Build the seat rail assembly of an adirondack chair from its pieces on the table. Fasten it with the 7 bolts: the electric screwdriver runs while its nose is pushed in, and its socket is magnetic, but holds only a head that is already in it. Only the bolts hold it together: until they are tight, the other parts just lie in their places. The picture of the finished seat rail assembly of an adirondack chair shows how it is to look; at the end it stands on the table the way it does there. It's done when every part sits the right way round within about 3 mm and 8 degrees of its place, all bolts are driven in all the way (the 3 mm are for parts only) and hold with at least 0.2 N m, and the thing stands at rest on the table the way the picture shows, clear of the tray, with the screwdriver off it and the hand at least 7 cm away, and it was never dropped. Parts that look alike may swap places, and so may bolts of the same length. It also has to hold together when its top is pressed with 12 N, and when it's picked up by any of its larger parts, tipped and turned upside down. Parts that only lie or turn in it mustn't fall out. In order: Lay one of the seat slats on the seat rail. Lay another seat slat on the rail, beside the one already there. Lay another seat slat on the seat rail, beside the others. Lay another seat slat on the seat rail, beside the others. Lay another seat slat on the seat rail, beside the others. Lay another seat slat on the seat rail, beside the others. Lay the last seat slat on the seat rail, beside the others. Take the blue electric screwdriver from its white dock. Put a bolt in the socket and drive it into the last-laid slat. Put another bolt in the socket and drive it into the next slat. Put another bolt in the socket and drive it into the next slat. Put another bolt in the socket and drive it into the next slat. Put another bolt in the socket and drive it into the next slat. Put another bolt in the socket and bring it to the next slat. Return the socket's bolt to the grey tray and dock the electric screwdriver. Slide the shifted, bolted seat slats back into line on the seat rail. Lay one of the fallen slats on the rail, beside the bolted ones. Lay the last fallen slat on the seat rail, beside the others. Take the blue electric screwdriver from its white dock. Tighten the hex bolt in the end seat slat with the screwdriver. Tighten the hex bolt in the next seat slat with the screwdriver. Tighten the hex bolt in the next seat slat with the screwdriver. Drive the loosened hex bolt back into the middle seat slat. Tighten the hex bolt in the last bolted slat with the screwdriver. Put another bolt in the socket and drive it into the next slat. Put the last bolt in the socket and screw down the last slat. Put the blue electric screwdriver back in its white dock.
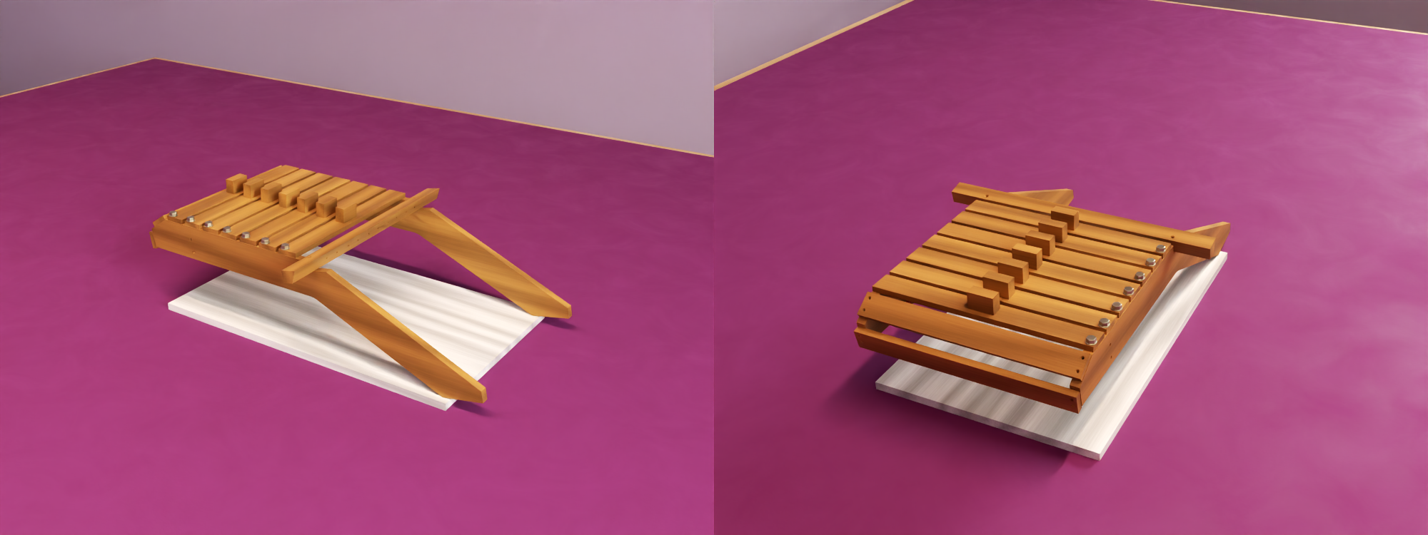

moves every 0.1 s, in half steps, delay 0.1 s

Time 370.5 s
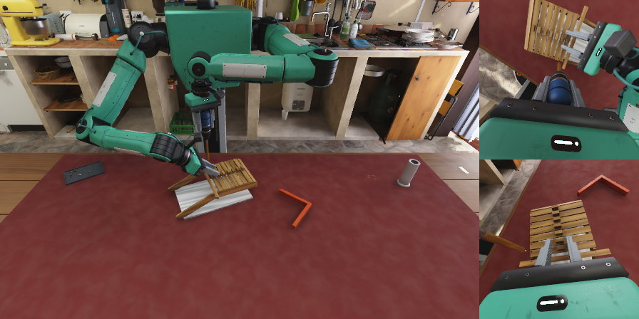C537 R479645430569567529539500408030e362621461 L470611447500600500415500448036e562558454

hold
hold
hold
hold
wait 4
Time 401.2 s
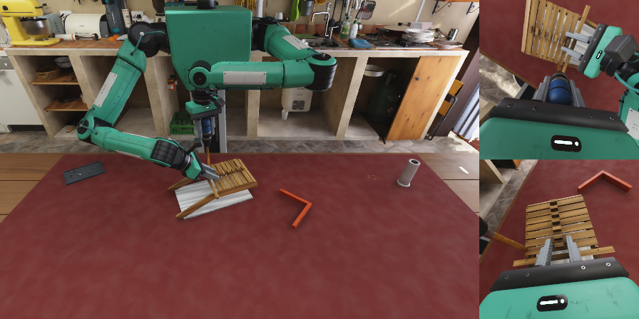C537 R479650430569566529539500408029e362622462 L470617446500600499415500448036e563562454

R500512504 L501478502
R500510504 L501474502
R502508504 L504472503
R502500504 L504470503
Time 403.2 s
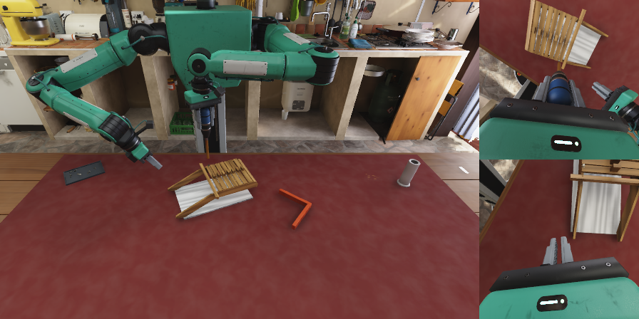C537 R418649441543589518560487421009e319581481 L470608446500600500415500448036e563557454

R389518527488486517500
R391520523488486517500
R391520522487486515500
R391516523487486515500
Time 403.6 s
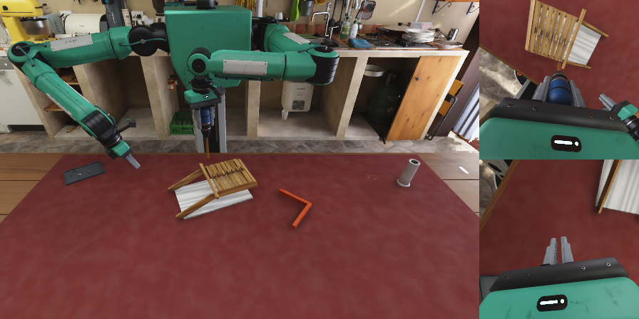C537 R395653445531594513569487429009e312556487 L470608446500600500415500448036e563557454

R392512525488486517500
R390510524489486519500
R389512523491486518500
R391512522491486518500
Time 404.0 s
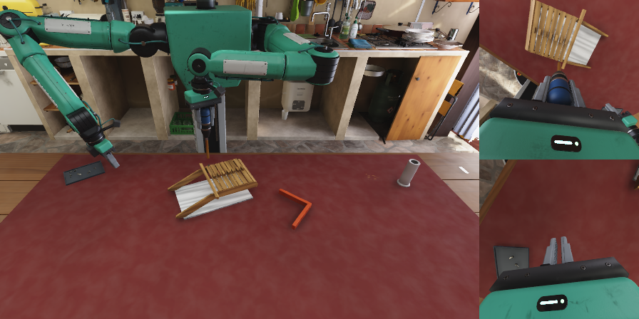C537 R371656450518598508577491437009e313535489 L470608446500600500415500448036e563557454

R398514523490486516500
R399518524490486516500
R403522525493488517500
R418524519494490514500
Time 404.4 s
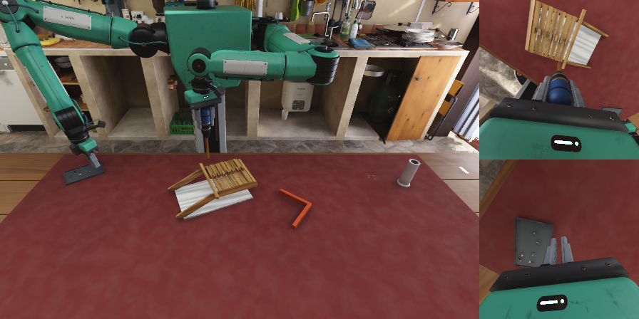C537 R349660455506600503584496446009e316525489 L470608446500600500415500448036e563557454

R437526513494490512500
R460530510497494508500
R481530507498498505500
R494524505
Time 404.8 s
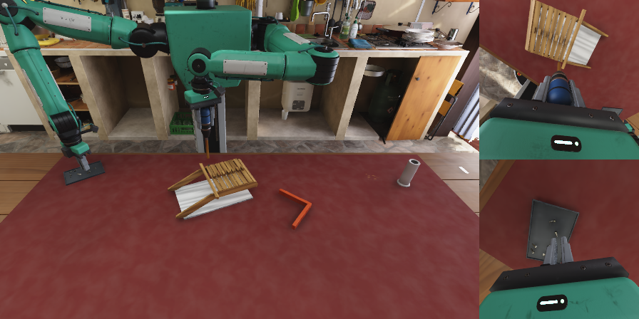C537 R339667456501600500587499450009e315528489 L470608446500600500415500448036e563557454

R497514504
R502506504
hold
hold
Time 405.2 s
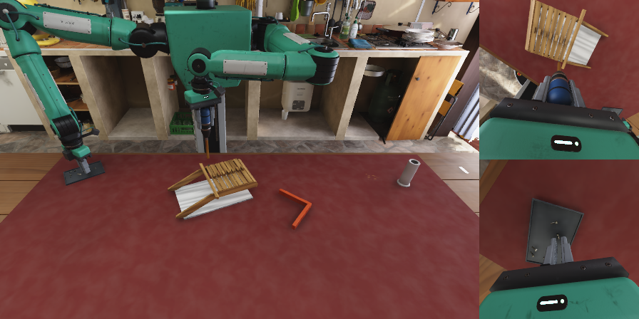C537 R339669457500600500587500450009e314530489 L470608446500600500415500448036e563557454

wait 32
R501500502
R499504503
R499508503
R501508502
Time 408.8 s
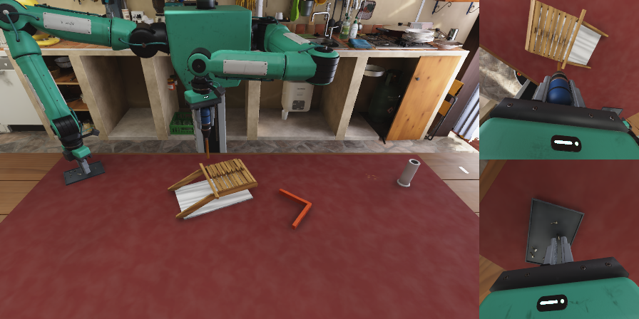C537 R339670457500600500587500450009e314531489 L470608446500600500415500448036e563557454

R501506502
R501506502
R502504504
R502502504
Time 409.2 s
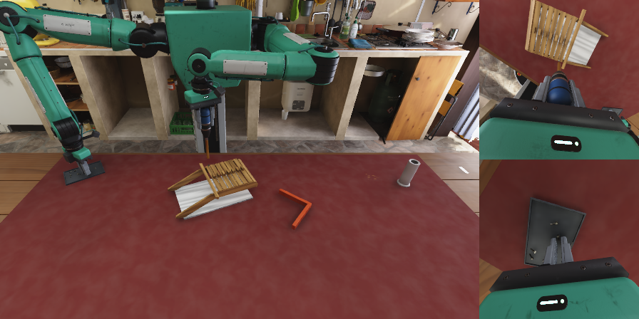C537 R339672457500600500587500450009e314533489 L470608446500600500415500448036e563557454

R501502502
R501502502
R501498502
hold
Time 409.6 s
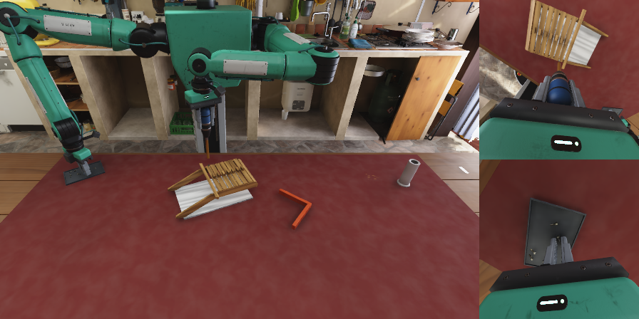C537 R339672457500600500587500450009e314533489 L470608446500600500415500448036e563557454

hold
hold
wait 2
R501498502500500500491
hold
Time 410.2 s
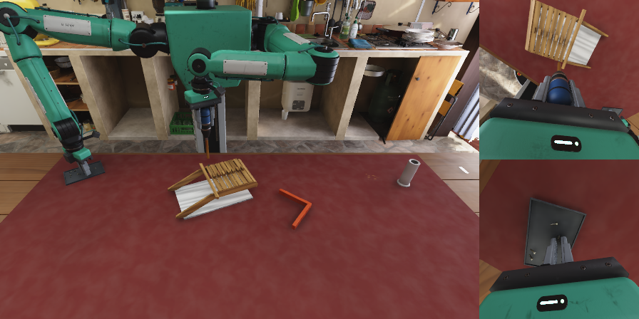C537 R339672457500600500587500450003e314533489 L470608446500600500415500448036e563557454

hold
R502498504
hold
hold
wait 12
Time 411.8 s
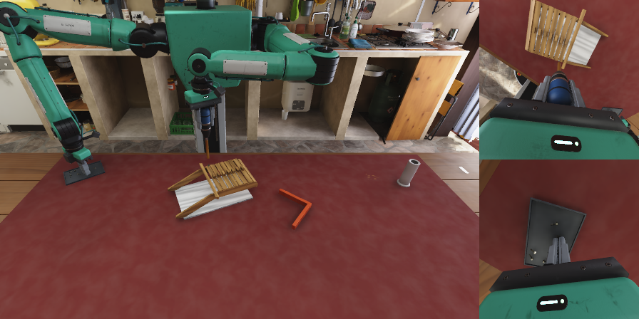C537 R339672457500600500587500450001e314533489 L470608446500600500415500448036e563557454

R501492502 L497494508
R501486502 L492490515
R509476500501502497500 L479486530
R521468501504504494500 L468482544
R540464501507506488500 L457478558
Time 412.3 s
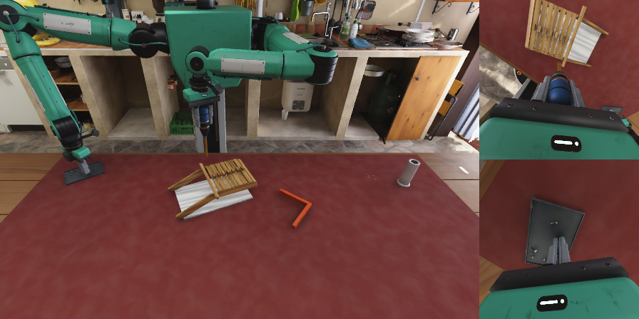C537 R340669456502600501586499449001e315529489 L467606450500600500415500448036e559556453

R561466502513508481500 L450474566
R582470505518510473500 L449474565
R598474510524512466500 L455476555
R611480513526514463500 L470480539
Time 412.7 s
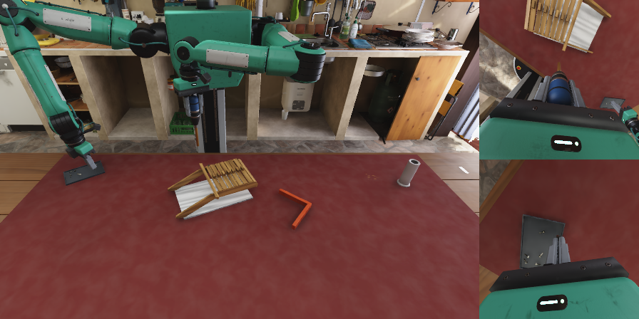C537 R353662457517598511582492443001e314529489 L457602463500600499415500448036e547553450

R614482511528516462500 L484486521
R615482509529516464500 L492492511
R613480503530514466500 L497496508
R611480504532512465500 L498496505
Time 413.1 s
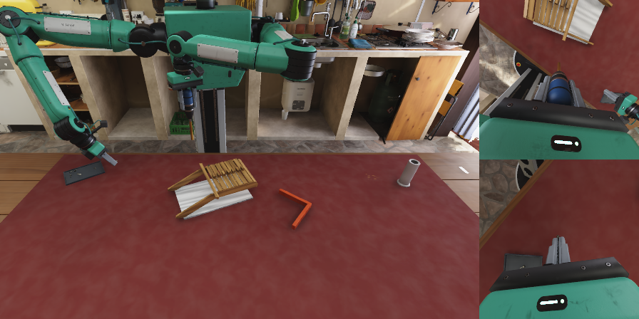C537 R377658459544586527572485432001e312543489 L453600467500600500415500448036e544552449

R611480504533512466500
R613478503533512466500
R611474500534512468500 L502498504
R613470499535510467500
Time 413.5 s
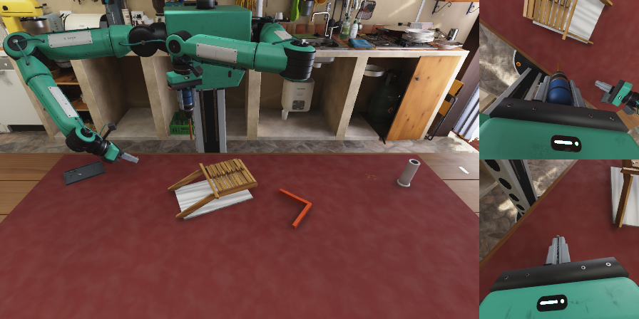C537 R400654459565564540562486423001e313564487 L452600467500600500415500448036e543552449

R610468498535508467500
R608470499534508468500
R603476501533506471500
R596478509528504475500
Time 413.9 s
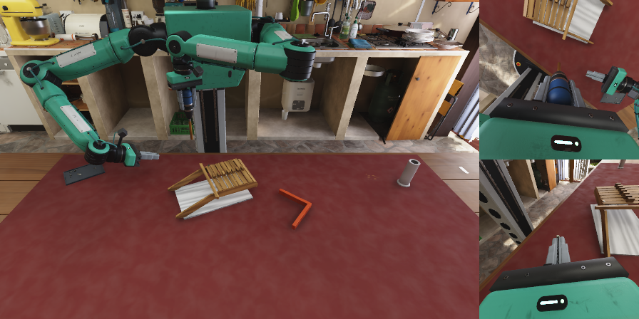C537 R424648458580535549554494416001e320587484 L452600467500600500415500448036e543552449

R586482516522504481500e536570487
R578484523516504488500
R568490525510502493500
R552494526
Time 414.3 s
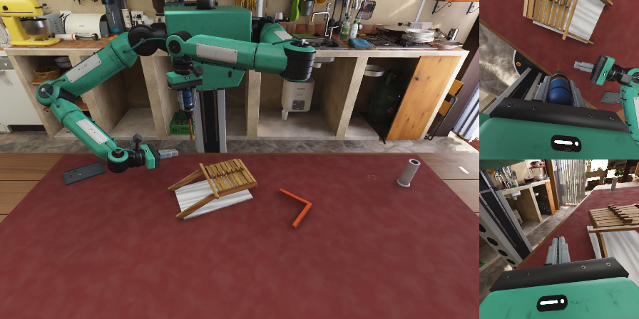C537 R441645461584517551552500415001e326599482 L453600467500600500415500448036e543552449

R540496523
R524496517
R513498509
R507498505
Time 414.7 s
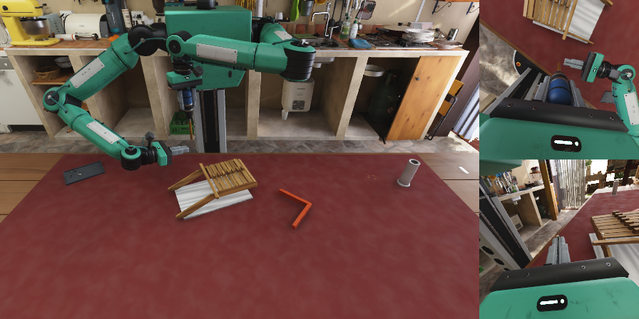C537 R448644465584516552552500415001e328602482 L453600467500600500415500448036e543552449

R505498506
R505498506
hold
R504498503
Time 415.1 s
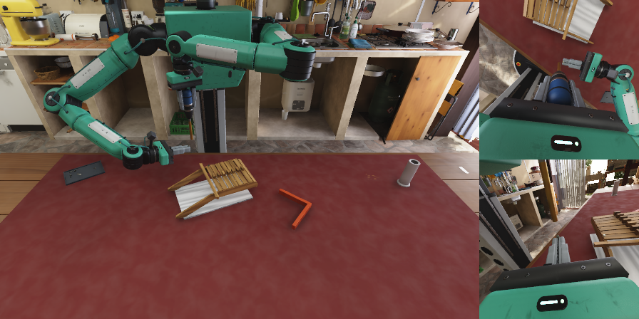C537 R449644466584516552552500415001e329602482 L452600467500600500415500448036e543552449

hold
hold
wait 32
L496502502
L492508497
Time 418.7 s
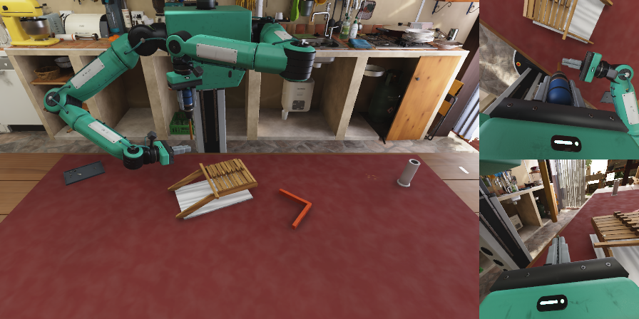C537 R449644466584516552552500415001e329602482 L452600467500600500415500448036e543552449

L488514493
L485518492
L488518494
L495514498
